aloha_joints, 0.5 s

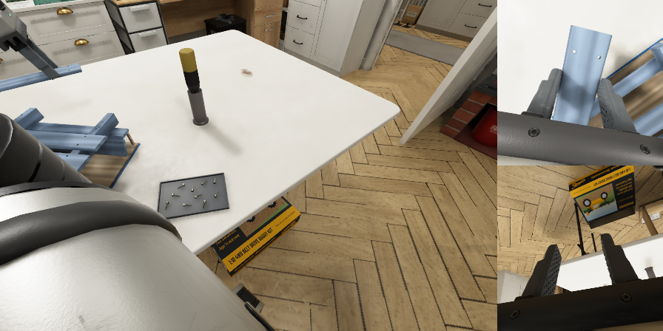R joints 107 78 -93 114 -66 76 150, 405 -261 185, 20 46 -86, -91 41 0, 47. L joints 96 102 -71 50 86 -103 112, 196 740 166, 25 -7 -97, -28 -96 0, 43. Torso joints 287. Base. Head 39 49. Camera 100 49 397, 51 41 -75, 63 -78 0
[1.681, 1.789, -1.235, 0.879, 1.507, -1.797, 1.963, 0.39, 1.876, 1.366, -1.617, 1.992, -1.151, 1.319, 2.626, 0.43, 0.287, 0.000, 0.000, 0.000, 0.681, 0.856]

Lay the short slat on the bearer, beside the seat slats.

[1.706, 1.818, -1.216, 0.871, 1.470, -1.823, 1.946, 0.27, 1.912, 1.316, -1.659, 1.969, -1.138, 1.307, 2.623, 0.43, 0.283, 0.000, 0.000, 0.289, 0.680, 0.857]
